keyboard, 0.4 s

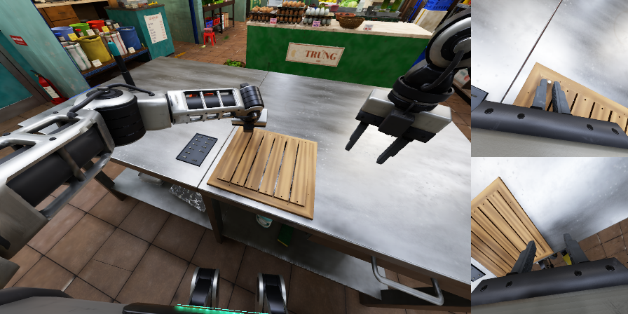R 295 262 251, 0 100 0, 77 0 -63, 54. L 51 382 496, 7 82 57, 99 -1 -10, 12. Base. Head 4 48. Camera 1192, 0 75 66, 100 0 0

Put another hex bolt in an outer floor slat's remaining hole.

L> a33 r19 s12 k8 q6 l9
